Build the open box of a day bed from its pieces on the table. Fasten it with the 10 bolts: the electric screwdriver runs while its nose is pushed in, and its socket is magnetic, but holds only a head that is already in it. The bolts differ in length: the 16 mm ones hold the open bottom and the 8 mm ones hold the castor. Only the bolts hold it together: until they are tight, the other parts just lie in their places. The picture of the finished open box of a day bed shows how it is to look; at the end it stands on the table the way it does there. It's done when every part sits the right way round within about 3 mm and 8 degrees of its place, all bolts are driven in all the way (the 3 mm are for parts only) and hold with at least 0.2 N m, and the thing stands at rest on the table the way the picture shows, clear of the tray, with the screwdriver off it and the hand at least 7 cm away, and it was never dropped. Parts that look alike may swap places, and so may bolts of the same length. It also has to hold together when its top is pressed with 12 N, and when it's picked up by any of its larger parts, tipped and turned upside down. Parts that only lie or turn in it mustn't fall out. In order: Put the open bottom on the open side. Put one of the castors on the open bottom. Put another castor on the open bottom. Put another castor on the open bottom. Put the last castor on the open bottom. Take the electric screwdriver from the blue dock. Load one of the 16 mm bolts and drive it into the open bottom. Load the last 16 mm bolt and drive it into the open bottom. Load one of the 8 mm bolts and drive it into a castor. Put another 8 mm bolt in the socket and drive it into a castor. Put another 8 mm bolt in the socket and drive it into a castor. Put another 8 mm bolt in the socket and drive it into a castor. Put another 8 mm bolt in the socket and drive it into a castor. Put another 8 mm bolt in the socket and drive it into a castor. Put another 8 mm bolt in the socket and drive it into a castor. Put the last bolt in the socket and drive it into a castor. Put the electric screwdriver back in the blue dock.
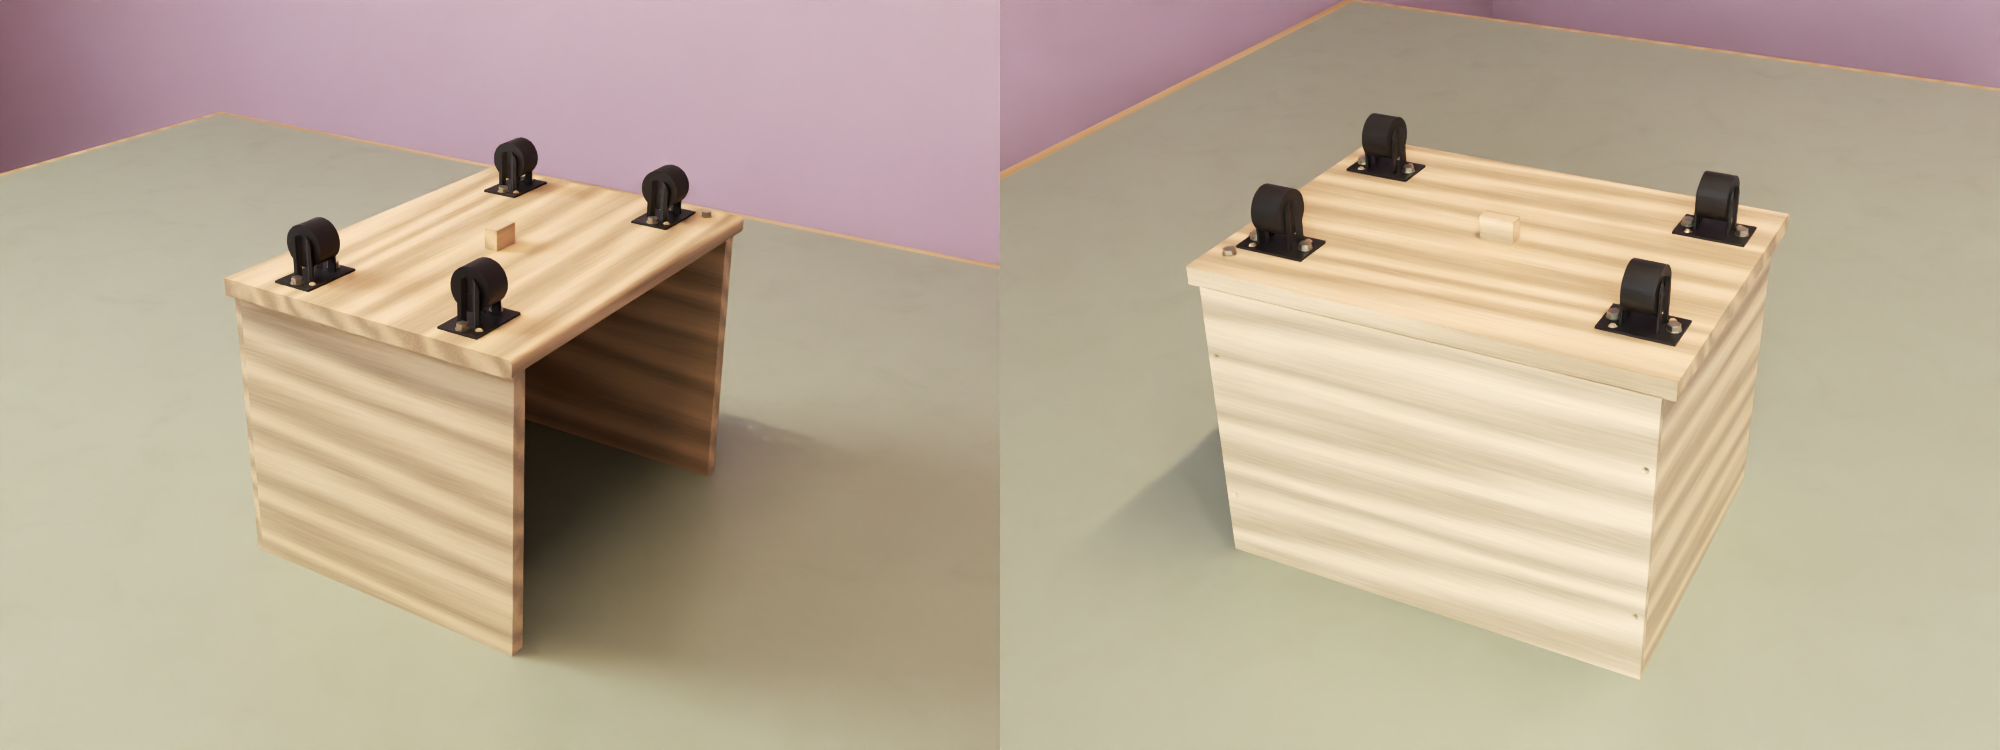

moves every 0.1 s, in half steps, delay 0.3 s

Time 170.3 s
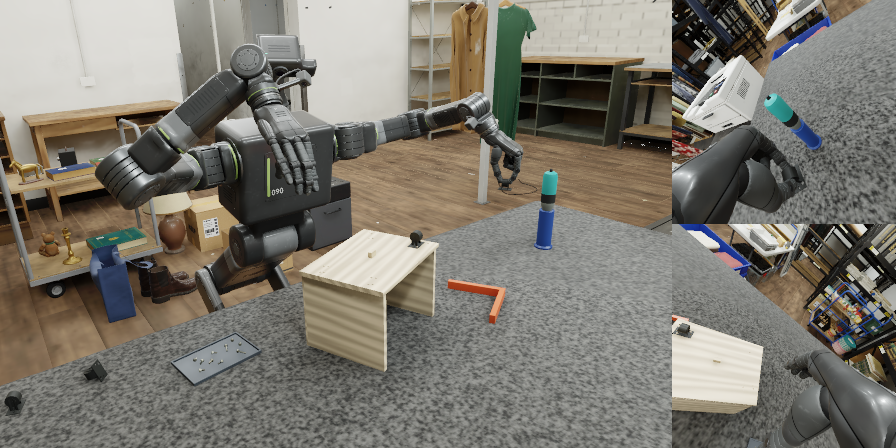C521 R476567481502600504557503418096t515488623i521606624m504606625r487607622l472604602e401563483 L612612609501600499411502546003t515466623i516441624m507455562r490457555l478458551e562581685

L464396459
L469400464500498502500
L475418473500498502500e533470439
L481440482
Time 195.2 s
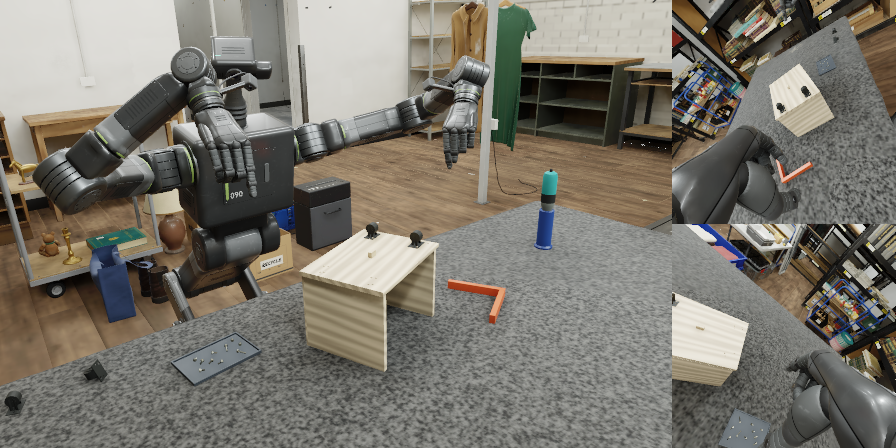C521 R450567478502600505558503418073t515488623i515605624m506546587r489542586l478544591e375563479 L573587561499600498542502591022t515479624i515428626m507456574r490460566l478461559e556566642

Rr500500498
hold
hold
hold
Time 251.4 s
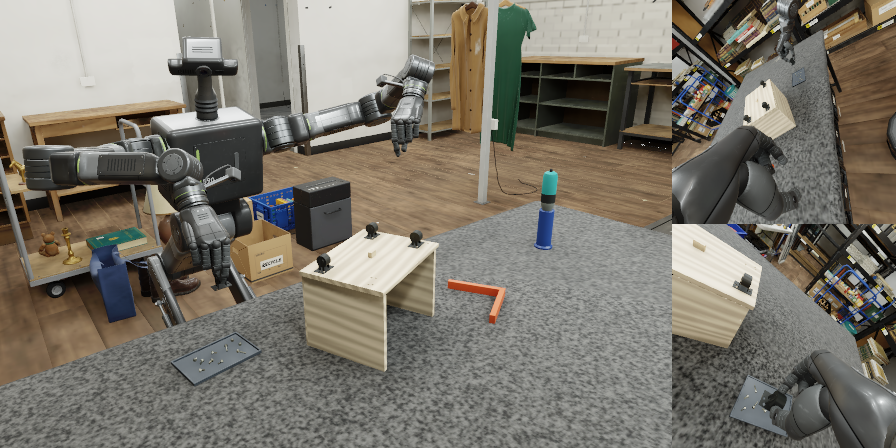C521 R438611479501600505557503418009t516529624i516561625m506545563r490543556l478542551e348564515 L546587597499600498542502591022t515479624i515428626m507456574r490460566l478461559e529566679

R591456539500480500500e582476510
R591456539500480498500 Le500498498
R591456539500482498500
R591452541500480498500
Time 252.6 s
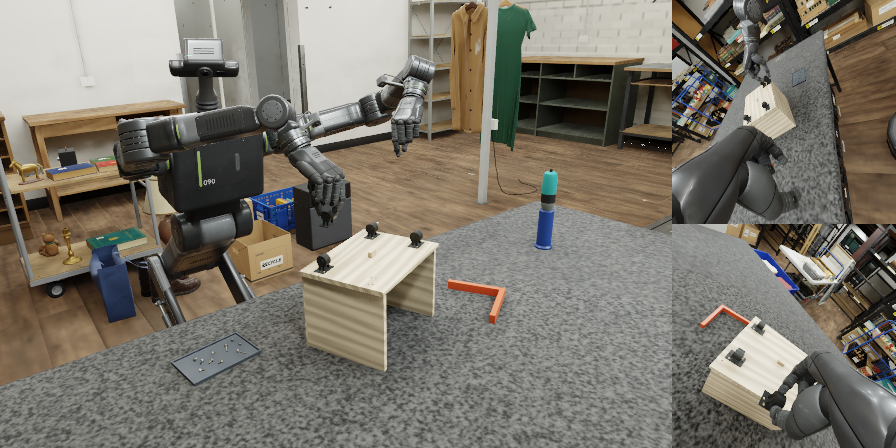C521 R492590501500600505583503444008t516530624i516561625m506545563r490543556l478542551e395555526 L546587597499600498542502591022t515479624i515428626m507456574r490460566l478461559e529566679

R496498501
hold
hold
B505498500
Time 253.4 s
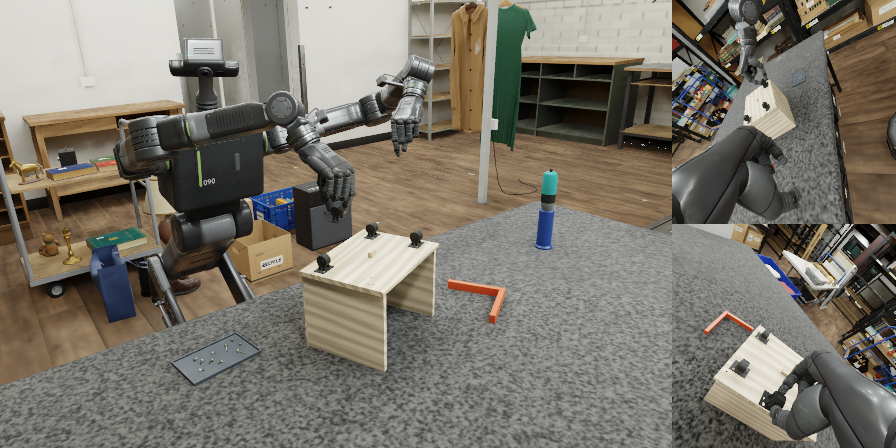C521 R495588502500600504584502446008t516530624i516561625m506545563r490543556l478542551e399555527 L546587597499600498542502591022t515479624i515428626m507456574r490460566l478461559e529566678

B554479498
B556479498
B553480498
R497494507500498500500 B548482499
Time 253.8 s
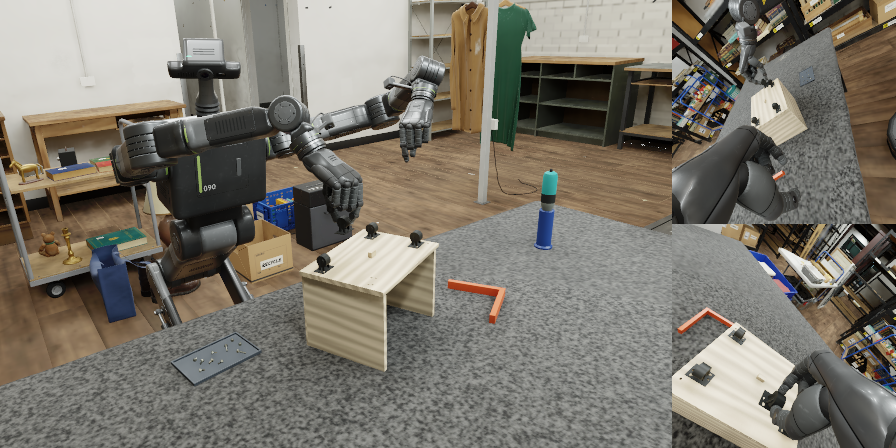C521 R499589483500600504584502445008t516530624i516561625m506545563r490543556l478542551e402555511 L551587578499600498543502590022t515479624i515428626m507456574r490460566l478461559e533566662

B540485499
R495494505500500500500 B529489499
B516493499
hold
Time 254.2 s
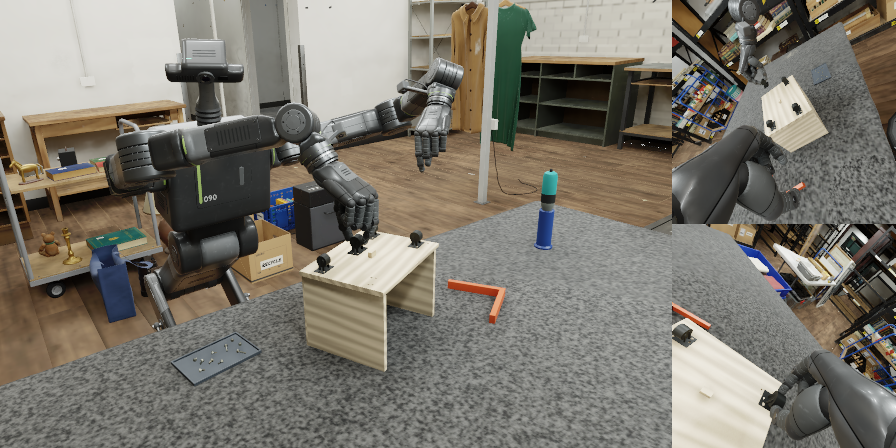C521 R504589460500600505584503445008t516530624i516561625m506545563r490543556l478542551e407555489 L556587555499600499543502590022t515479624i515428626m507456574r490460566l478461559e539566639

hold
hold
hold
hold
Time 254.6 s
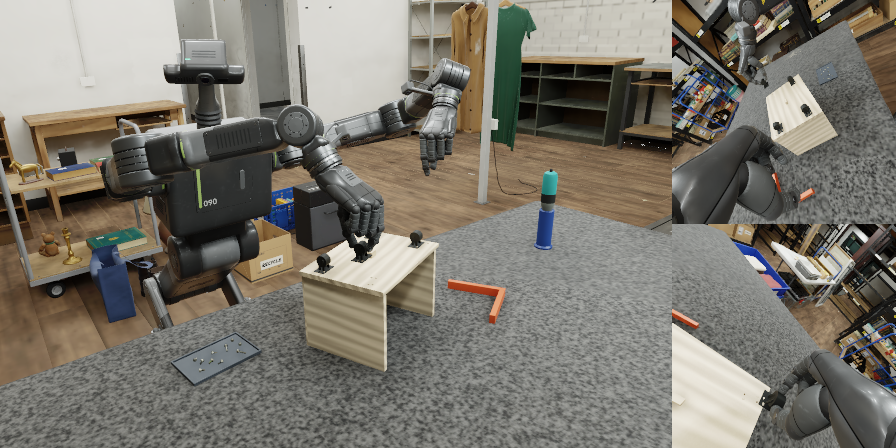C521 R505589454500600505583503445008t516530624i516561625m506545563r490543556l478542551e409554480 L557587549499600498543502590022t515479624i515428626m507456574r490460566l478461559e541566631

hold
hold
hold
hold
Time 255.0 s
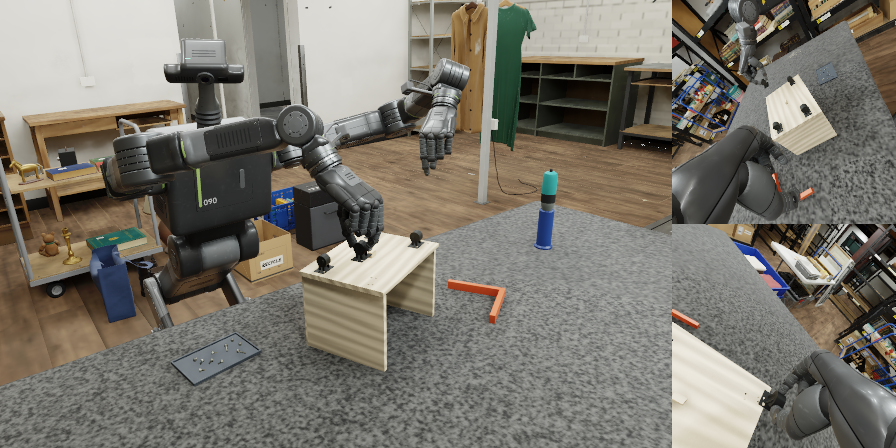C521 R505589454500600505583503445008t516530624i516561625m506545563r490543556l478542551e409555481 L557587549499600498543502590022t515479624i515428626m507456574r490460566l478461559e541566630

hold
hold
hold
hold
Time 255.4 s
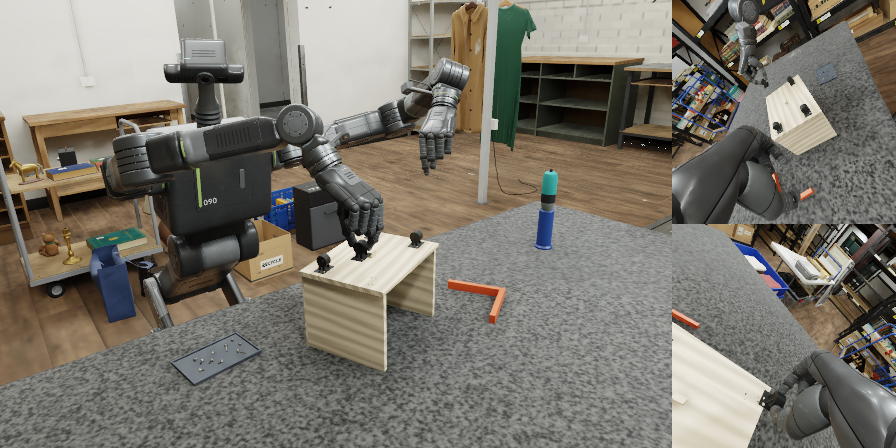C521 R505589455500600505583503445008t516530624i516561625m506545563r490543556l478542551e409555480 L557587549499600498543502590022t515479624i515428626m507456574r490460566l478461559e541566630

R498500502
R505508503
R511518502500498500500
R513526501
R511528502500498500500
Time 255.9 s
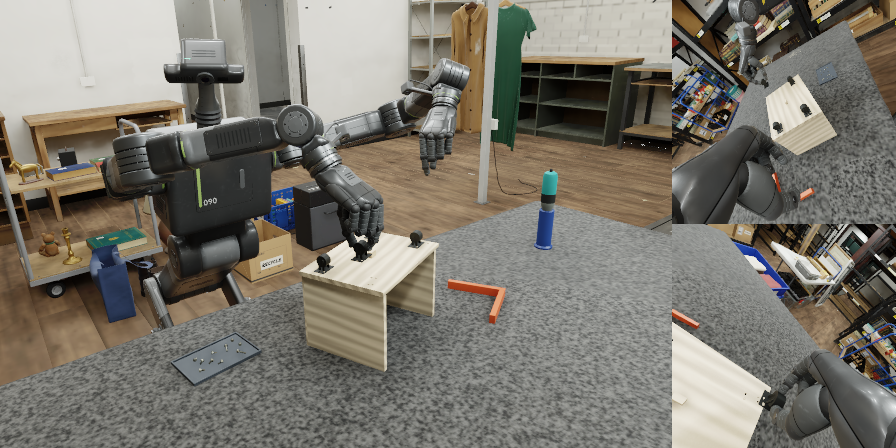C521 R505589454500600505583503445008t516530624i516561625m506545563r490543556l478542551e409555480 L557587549499600498543502590022t515479624i515428626m507456574r490460566l478461559e541566630

R505526503
R498518502
hold
hold
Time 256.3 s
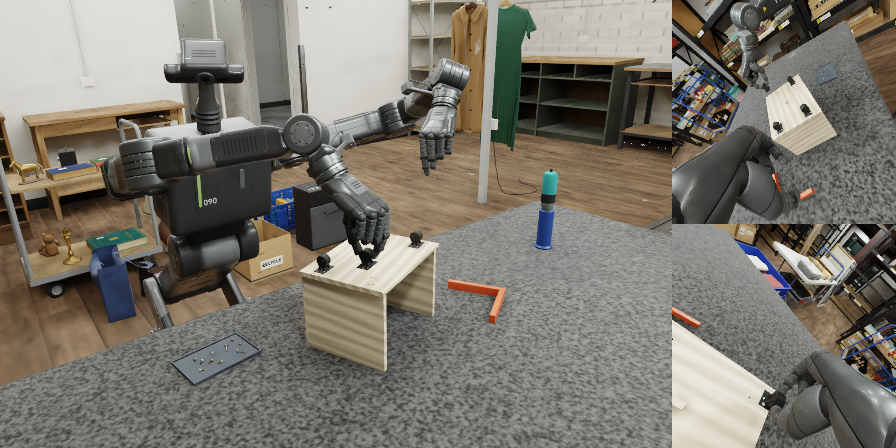C521 R508594455499600505584503446008t516530624i516561625m506545563r490543556l478542551e412557481 L557587549499600498543502590022t515479624i515428626m507456574r490460566l478461559e541566630

hold
hold
hold
hold
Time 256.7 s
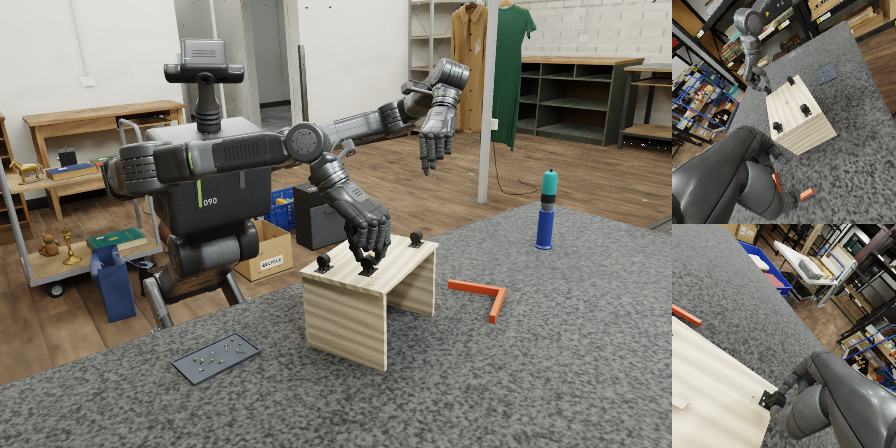C521 R508596455500600505584503446008t516530624i516561625m506545563r490543556l478542551e411558480 L557587549499600498543502590022t515479624i515428626m507456574r490460566l478461559e541566630

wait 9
R498498500
R498500502
R501502504500500502500
R499506506498502502500
R500506508498502502500
R502506508498502502500
R502506508
R502506508498502502500
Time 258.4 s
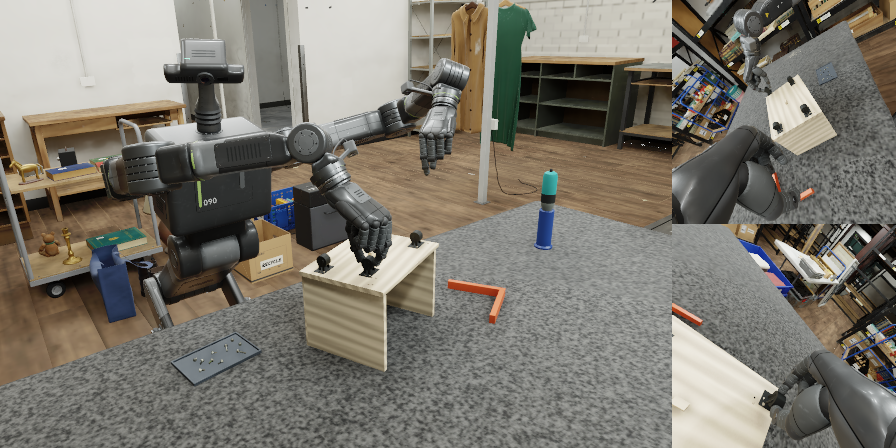C521 R508597455499600505584504446008t516530624i516561625m506545563r490543556l478542551e412559481 L557587549499600498543502590022t515479624i515428626m507456574r490460566l478461559e541566630

R502506508
R501506506500500502500
R499506504500500502500
R498506500
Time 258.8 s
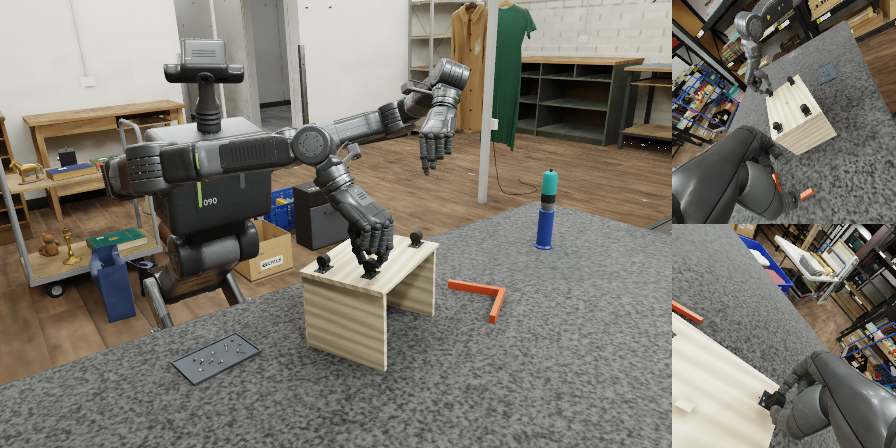C521 R509599457497600504583505445008t516530624i516561625m506545563r490543556l478542551e414559482 L557587549499600498543502590022t515479624i515428626m507456574r490460566l478461559e541566630

R498504498
R498504498
R498502498
R498502498
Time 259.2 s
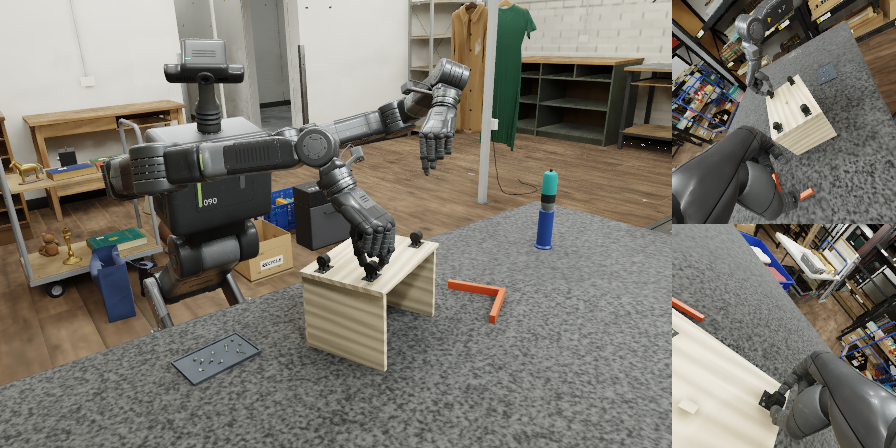C521 R510600457496600504583506444008t516530624i516561625m506545563r490543556l478542551e415559482 L557587549499600498543502590022t515479624i515428626m507456574r490460566l478461559e541566630

R498502498
R498502498
R498502498
R498502498
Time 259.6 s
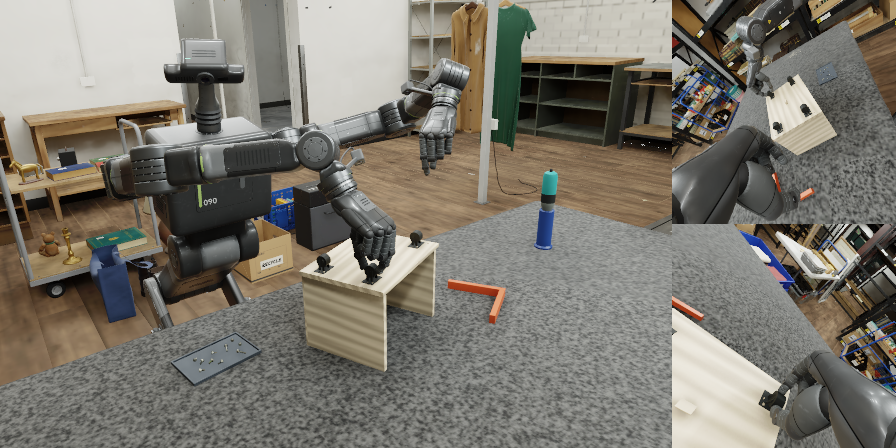C521 R510601457496600504583506444008t516530624i516561625m506545563r490543556l478542551e415560482 L557587549499600498543502590022t515479624i515428626m507456574r490460566l478461559e541566630

R497504497
R498498500
hold
hold
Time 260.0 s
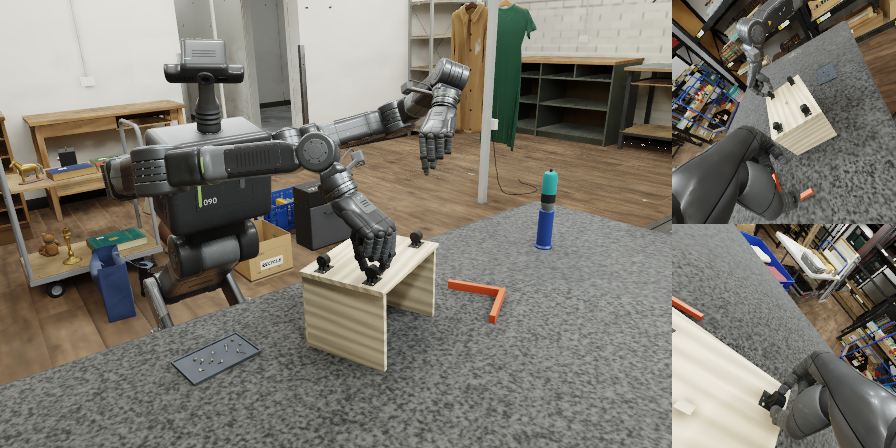C521 R510602457496600504583506444008t516530624i516561625m506545563r490543556l478542551e415560482 L557587549499600498543502590022t515479624i515428626m507456574r490460566l478461559e541566630

hold
R496498501
Ri502489497
hold
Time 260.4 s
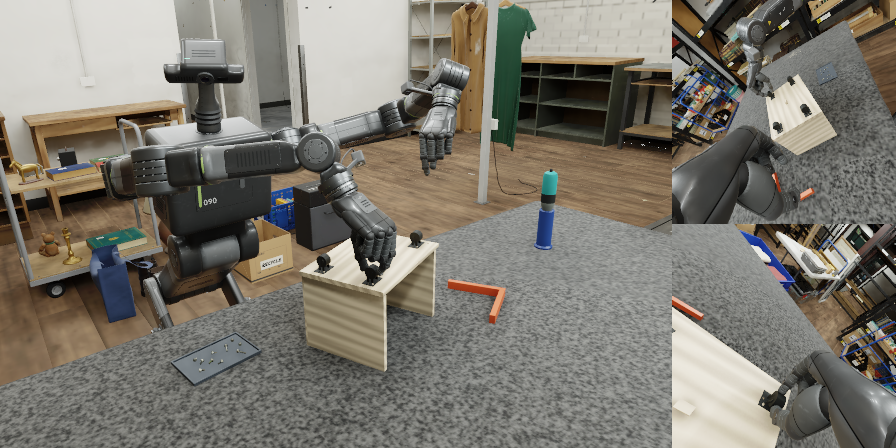C521 R510602457496600504583506444008t516530624i516561625m506545563r490543556l478542551e415560482 L557587549499600498543502590022t515479624i515428626m507456574r490460566l478461559e541566630

hold
Ri501488496
hold
hold
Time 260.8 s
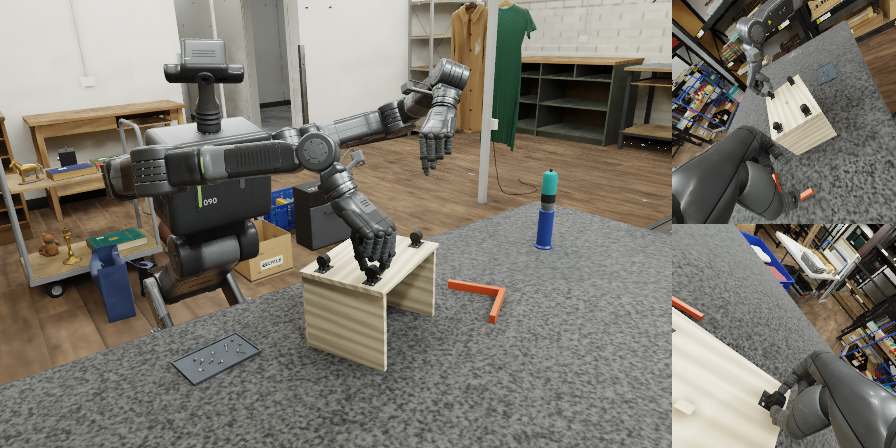C521 R510602457496600504583506444008t516530624i516561625m506545563r490543556l478542551e415560482 L557587549499600498543502590022t515479624i515428626m507456574r490460566l478461559e541566630

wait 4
Rt500509498i501492498
Rt500503499i500498499
Rt500499500i500501500
Rt500499500i500501500
Rt500498500i500502500
Rt500498500i500502500
Rt500494500i500508500m500500502r500499502l500499501
Rt500493500i500508500m500499505r500499504l501498503
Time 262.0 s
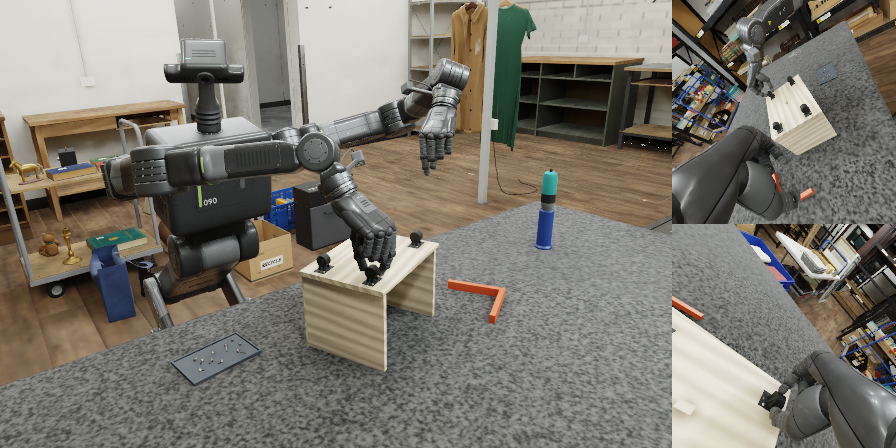C521 R510602457496600504583506444011t516528624i515562625m506545563r490543556l478542551e415560482 L557587549499600498543502590022t515479624i515428626m507456574r490460566l478461559e541566630

Rt500495500m500498508l501498506
Rt500499500i500503500m500499507r500499506
R498494500m500500506
R496486501r500499505l500500502
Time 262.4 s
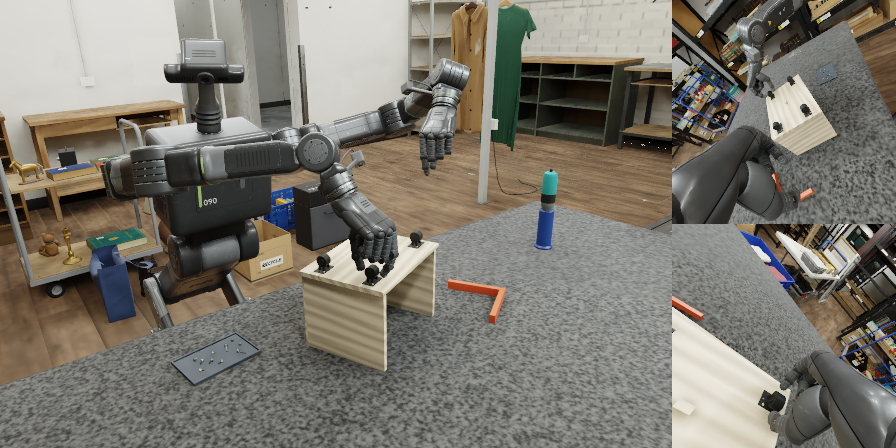C521 R510602457496600504583506444021t515522624i515570625m506544566r490541559l479540553e415560482 L557587549499600498543502590022t515479624i515428626m507456574r490460566l478461559e541566630

R496476501r500500502l500500502
R496462501m500500501r500500502
R498454500
R497456503l500499501
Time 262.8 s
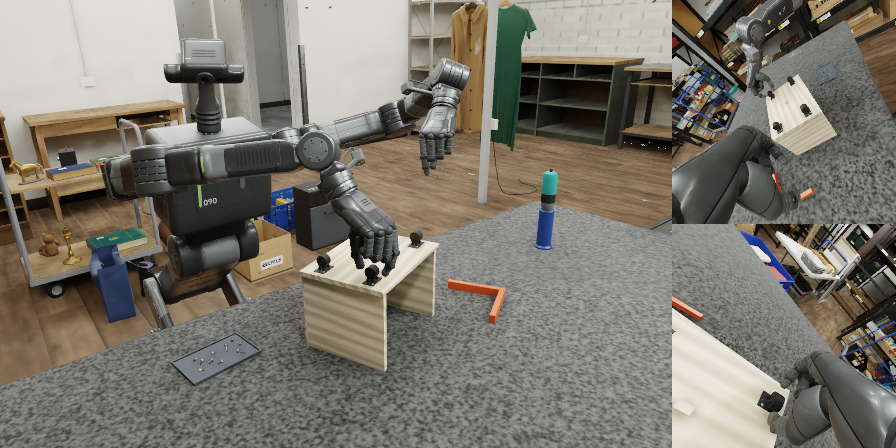C521 R510601457496600504583506444021t515522624i515572625m506543573r490540565l479540558e415560482 L557587549499600498543502590022t515479624i515428626m507456574r490460566l478461559e541566630

R497468503
R496482501
hold
hold
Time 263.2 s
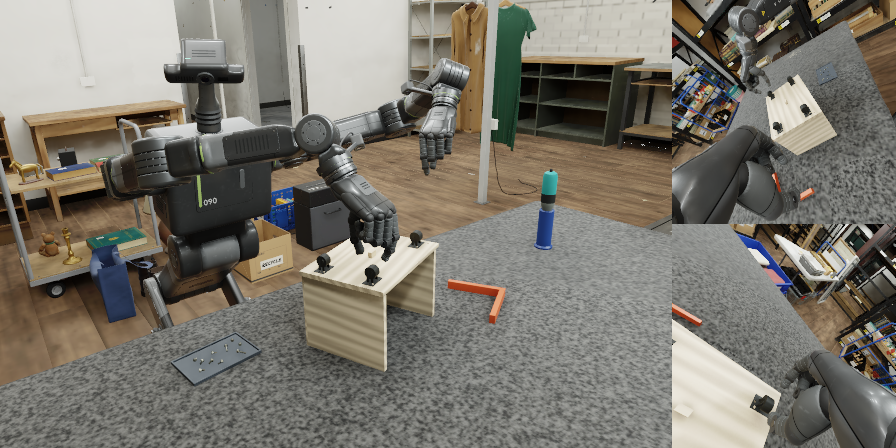C521 R510593457496600504583506444021t515522624i515572625m506543574r490540566l479539559e416557484 L557587549499600498543502590022t515479624i515428626m507456574r490460566l478461559e541566630

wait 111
R494488501502502500500
R492476502502504500500
R483466498509516494500
R470464494516530488500
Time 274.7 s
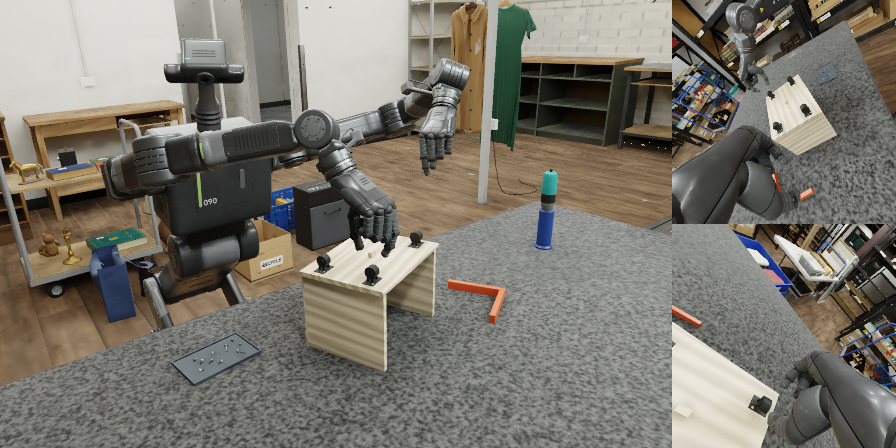C521 R510592457496600504583506444021t515522624i515572625m506543574r490540566l479539560e416556484 L557587549499600498543502590022t515479624i515428626m507456574r490460566l478461559e541566630

R453472490527548482500
R442484489534558478500
R436496488538566477500
R434498488540568477500
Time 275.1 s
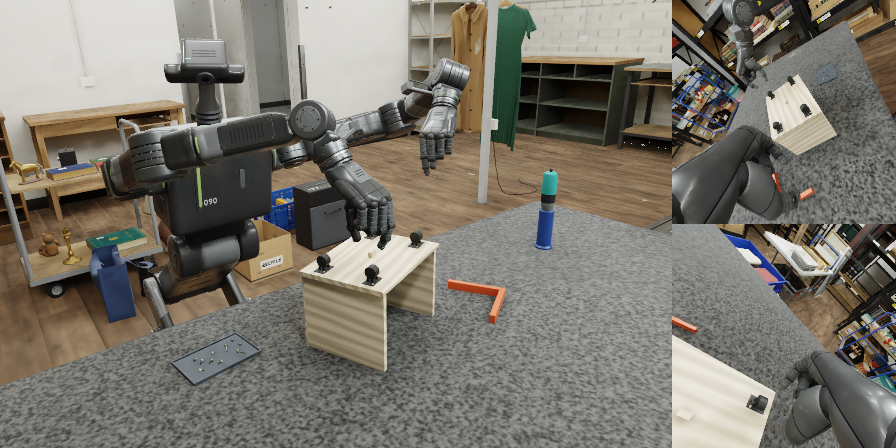C521 R508587457500600509577506437021t515522624i515572625m506543574r490540566l479539560e414554484 L557587549499600498543502590022t515479624i515428626m507456574r490460566l478461559e541566630

R436498488540570477500
R438498487539570475500
R438498489537568475500
R436500490538568477500
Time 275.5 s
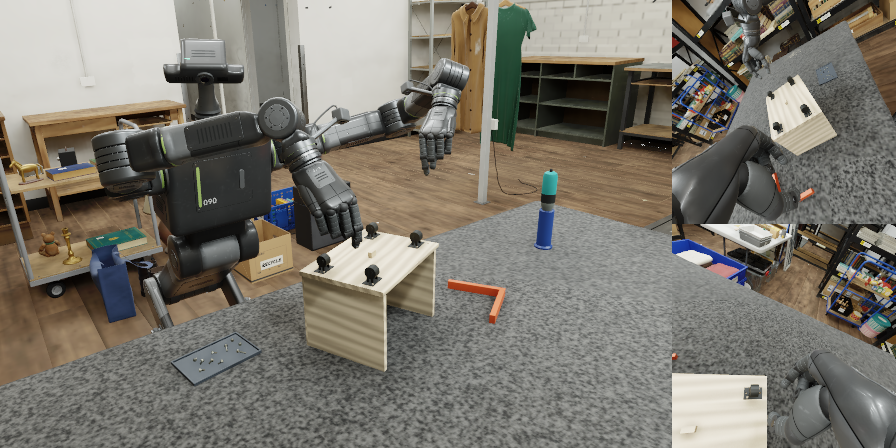C521 R497586456522594528547514413021t515522624i515572625m506543574r490540566l479539560e400553477 L557587549499600498543502590022t515479624i515428626m507456574r490460566l478461559e541566630

R435498492540568477500
R437498494540568477500
R436498496540570477500e435502492
R438498498540570477500
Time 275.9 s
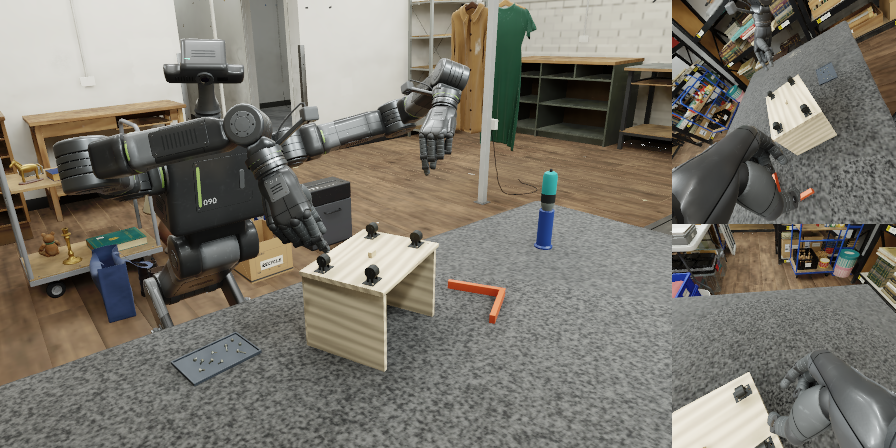C521 R487586455551579533509533406021t515522624i515572625m506543574r490540566l479539560e386554472 L557587549499600498543502590022t515479624i515428626m507456574r490460566l478461559e541566630

R438496496538570477500
R439502495540570479500
R439500495540568479500
R442498499540568479500
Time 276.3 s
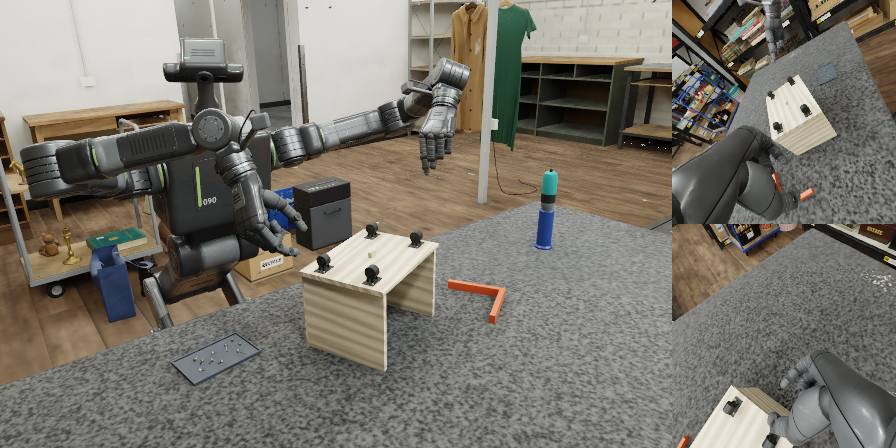C521 R477585454576562522476557422021t515522624i515572625m506543574r490540566l479539560e372555470 L557587549499600498543502590022t515479624i515428626m507456574r490460566l478461559e541565630

R440498499540570479500
R441500501540570479500e452502507
R440500499540570479500 Le502504498
R443496501541568481500
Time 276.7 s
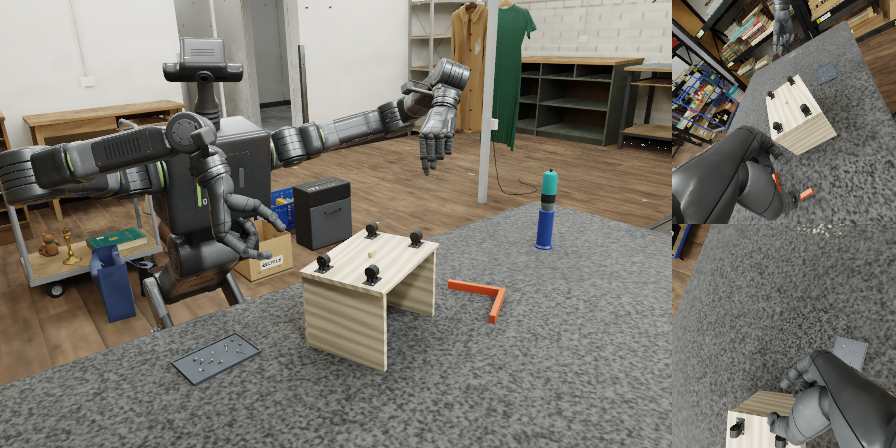C521 R467584453588547497457579456021t515522624i515572625m506543574r490540566l479539560e362557470 L557587549499600498543502590022t515479624i515428626m507456574r490460566l478461559e541565630

R444498498541568481500
R446494498541570481500
R446496498541570482500e465500510
R448494497543568482500
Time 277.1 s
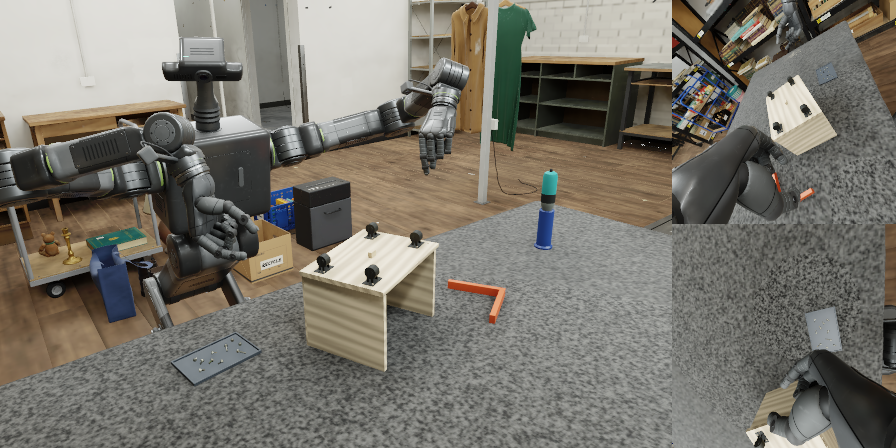C521 R457584452586539468458591499021t515522624i515572625m506543574r490540566l479539560e353558471 L557587549499600498543502590022t515479624i515428626m507456574r490460566l478461559e541566630

R450494495543568482500
R449494493543568482500
R450492495544568484500
R450490495544568484500
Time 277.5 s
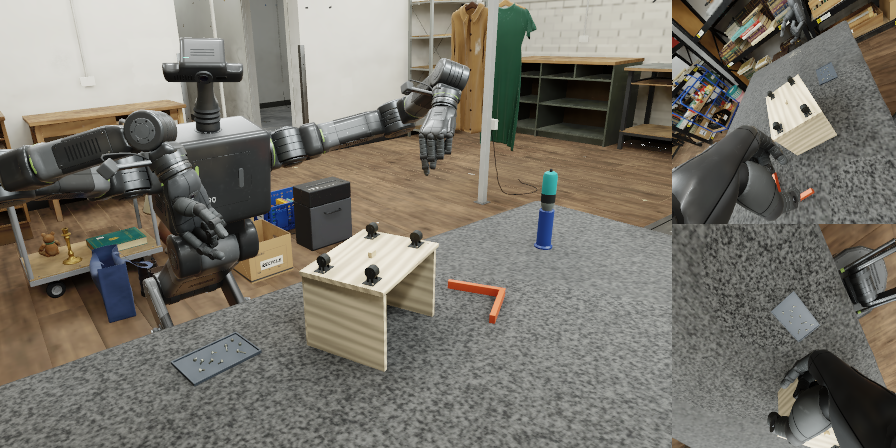C521 R447583449570542442478589539021t515522624i515572625m506543574r490540566l479539560e346559473 L557587549499600498543502590022t515479624i515428626m507456574r490460566l478461559e541566630

R451490493544568486500e476498512
R451492491546568485500 Le500498500
R450492489546566487500e474502512
R448486489546566485500 Le497490503
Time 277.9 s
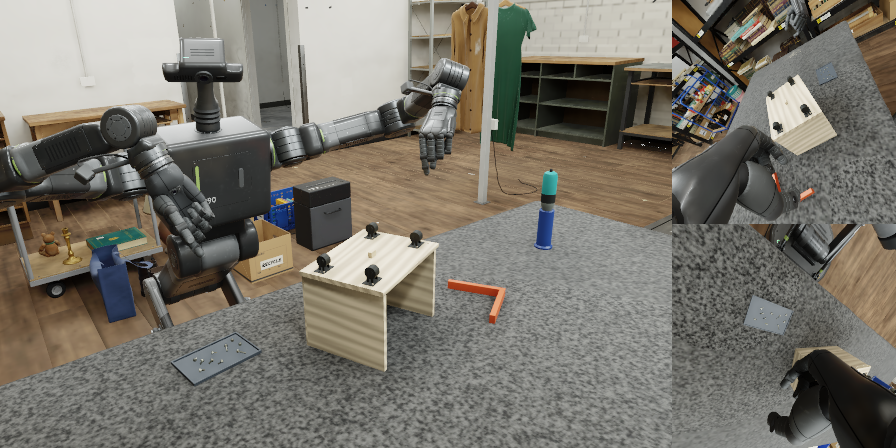C521 R437581447546554430512574566021t515522624i515572625m506543574r490540566l479539560e341560474 L557587549499600498543502590022t515479624i515428626m507456574r490460566l478461559e541566630

R447498492549566489500
R448488489547566489500
R448494489549564489500
R446496488549564491500
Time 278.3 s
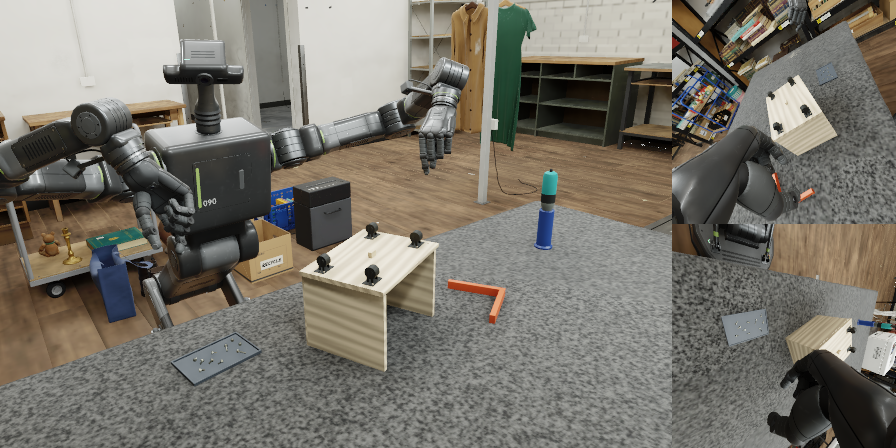C521 R427581444520573435549550571021t515522624i515572625m506543574r490540566l479539560e336560477 L557587549499600499543502590022t515479624i515428626m507456574r490460566l478461559e541567630

R447494485549562491500
R445492486550562493500
R445492486550560493500
R448492487550558493500
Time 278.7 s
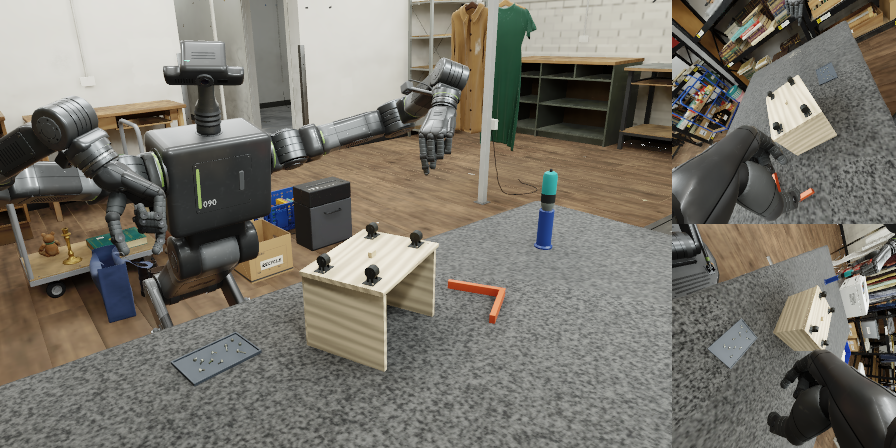C521 R415581441502590457580524555021t515522624i515572625m506543574r490540566l479539560e331562479 L557587549499600498543502590022t515479624i515428626m507456574r490460566l478461559e541566630

R457494489540546495500
R470496493530532495500
R483498496516518498500
hold
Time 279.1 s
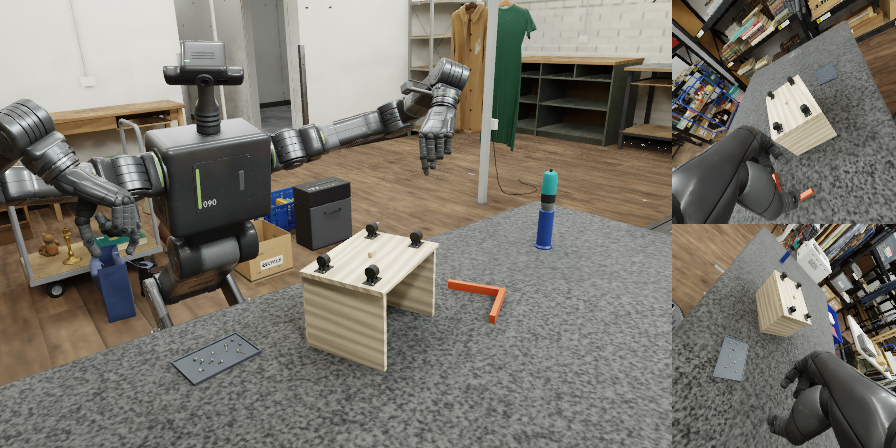C521 R404581439496599489597506524021t515522624i515572625m506543574r490540566l479539560e327564481 L557587549499600498543502590022t515479624i515428626m507456574r490460566l478461559e541566630

R498498502
R498498502500500500500
R498498502
hold
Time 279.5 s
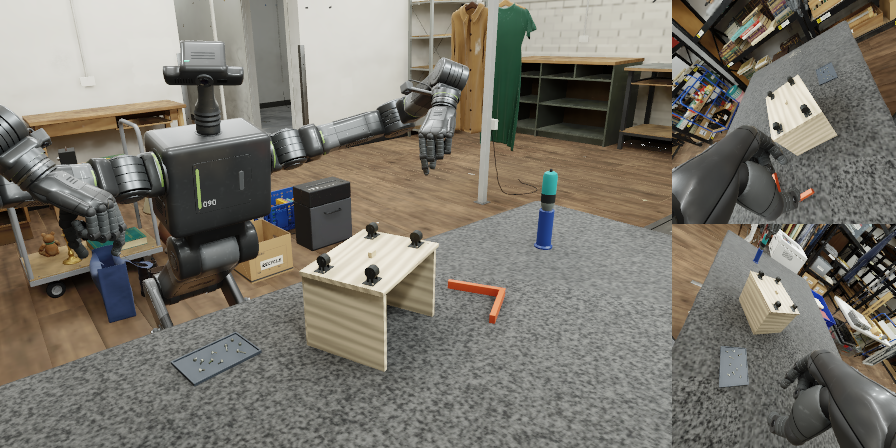C521 R400581439497600504600502509021t515522624i515572625m506543574r490540566l479539560e325565482 L557587549499600498543502590022t515479624i515428626m507456574r490460566l478461559e541566630

B500504501
B501516502
B502531504
B503541505
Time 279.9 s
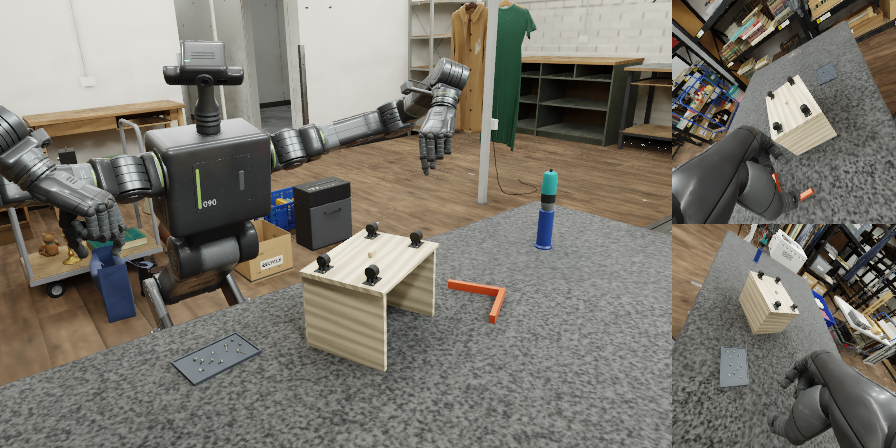C521 R400581439497600504600502509021t515522624i515572625m506543574r490540566l479539560e325565482 L557587549499600498543502590022t515479624i515428626m507456574r490460566l478461559e541566630

B502539505
B501527504
hold
hold
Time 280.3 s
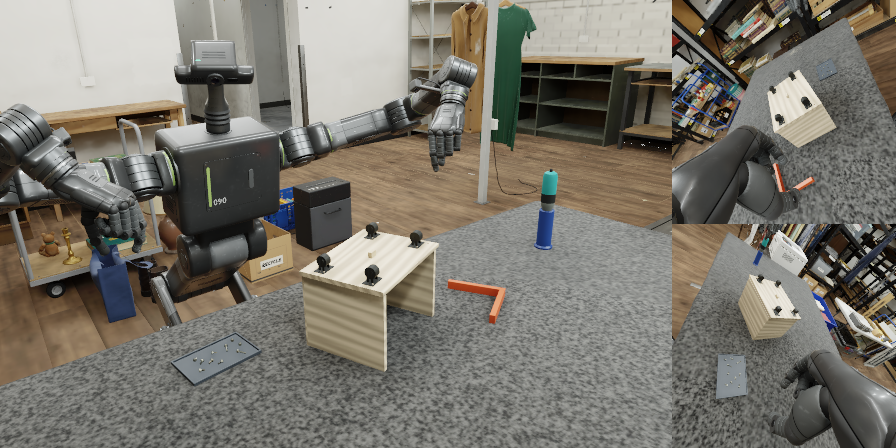C521 R410581444498600504600502510021t515522624i515572625m506543574r490540566l479539560e335565486 L566587555499600499543502590022t515479624i515428626m507456574r490460566l478461559e550566637

hold
hold
hold
hold
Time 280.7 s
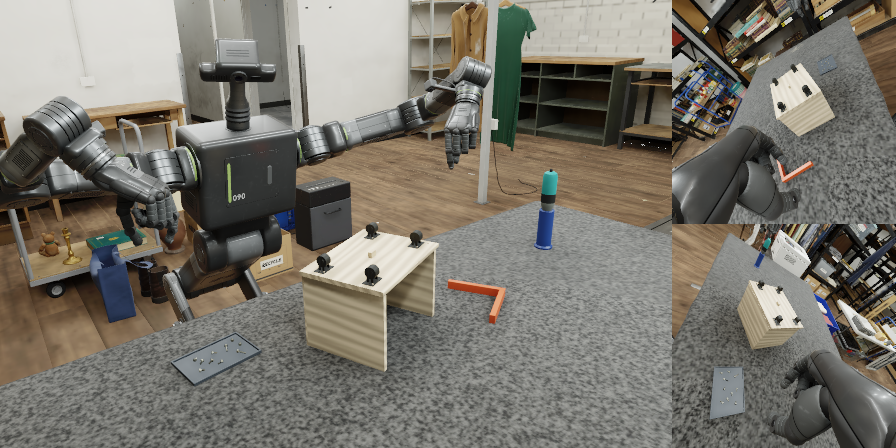C521 R417581448497600504599502510021t515522624i515572625m506543574r490540566l479539560e341565490 L573587561499600498542502591022t515479624i515428626m507456574r490460566l478461559e555566641

hold
hold
hold
hold
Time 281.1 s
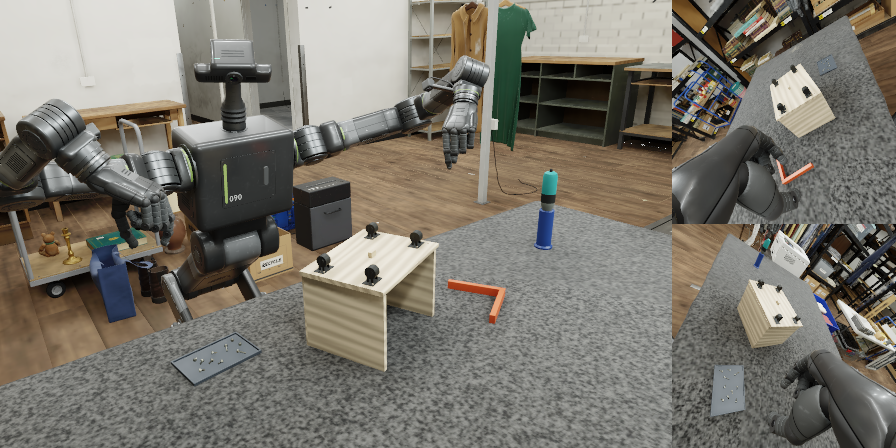C521 R417581448497600504599502511021t515522624i515572625m506543574r490540566l479539560e342565489 L573587560499600498542502591022t515479624i515428626m507456574r490460566l478461559e555566641

hold
hold
Lt500502500i500497500m499500502
Lt500510502i502487502m499498516
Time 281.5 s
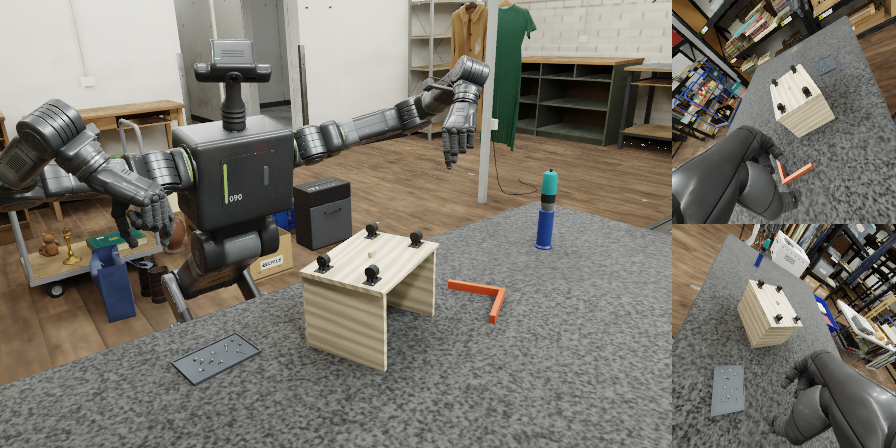C521 R417581448497600504599502510021t515522624i515572625m506543574r490540566l479539560e342565489 L572587560499600498542502591022t515479624i515428626m507456574r490460566l478461559e555566641

Lt500522501i504477501m498485537
Lt500528499i506474499m498453546
Lt500523497i506480497m501442533
Li505489497m502455513
Lm502478501
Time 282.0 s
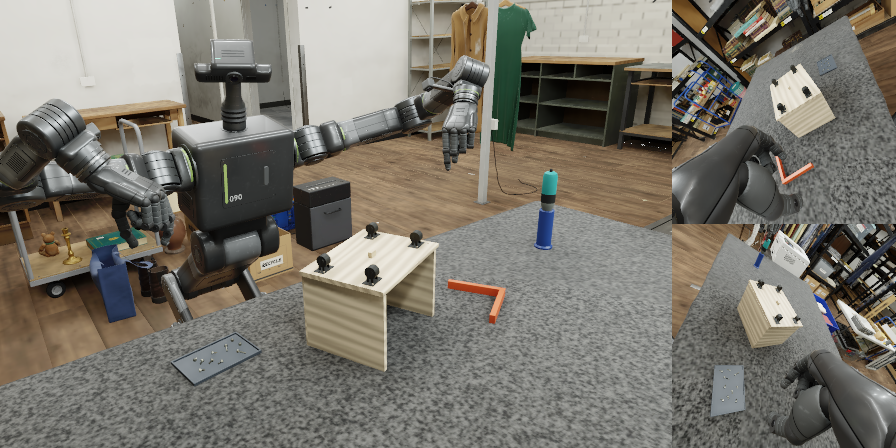C521 R417581448497600504599502510021t515522624i515572625m506543574r490540566l479539560e342565489 L572587560499600498542502591040t515489626i517414628m505454592r490460566l478461559e555566641

hold
hold
hold
hold
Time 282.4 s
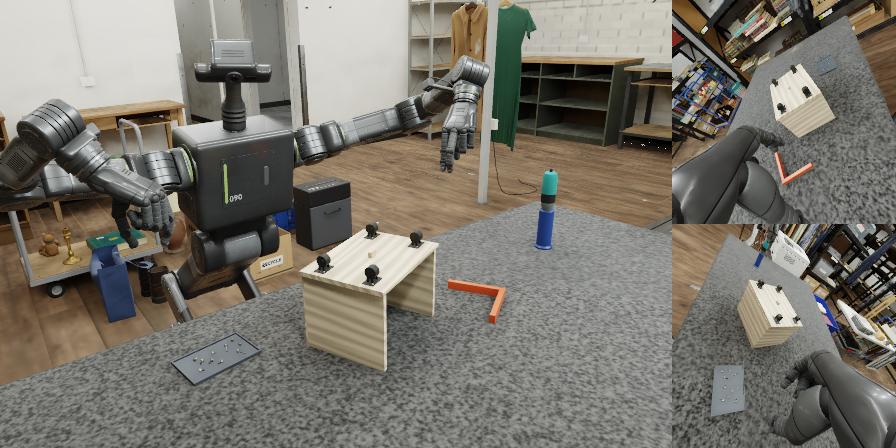C521 R417581448497600504599502510021t515522624i515572625m506543574r490540566l479539560e342565489 L572587560499600498542502591096t515511623i523397625m506396626r490460566l478461559e555566641

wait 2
Lt500495501i501501500m500503500
L500498502500498500500m500505500
L505498503t500492501i500504499m500508500
L510498506500494500500t500493501i500504499m500505500
L512498508500492500500t500491500i500505498m500507500
L519498510500486500500t500490500i500508499m500510500
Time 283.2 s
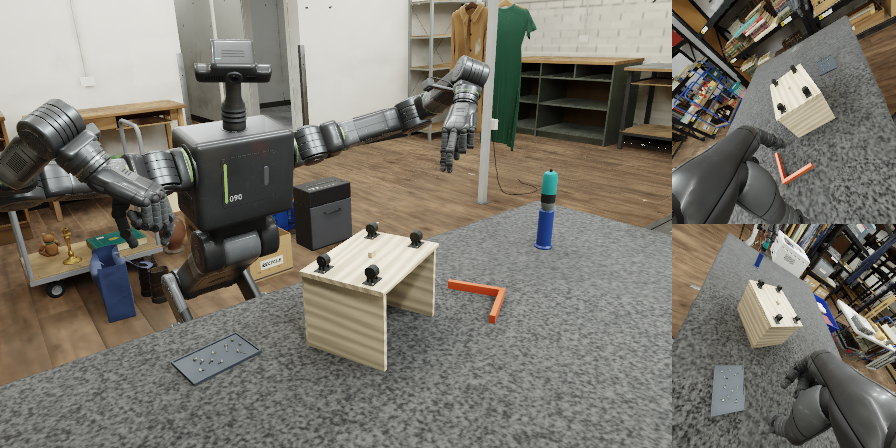C521 R417581448497600504599502510021t515522624i515572625m506543574r490540566l479539560e342565489 L572587560499600498542502591094t515508624i524402627m506397625r490460566l478461559e555566641

L528498514500480500500t500494500i500504500m500512500
L550500523500464500500t500495500i500506500m500505500
L575502532500448498500t500499500i500501500
L599504539500434498500t500490500i500505500m500503500r500500499
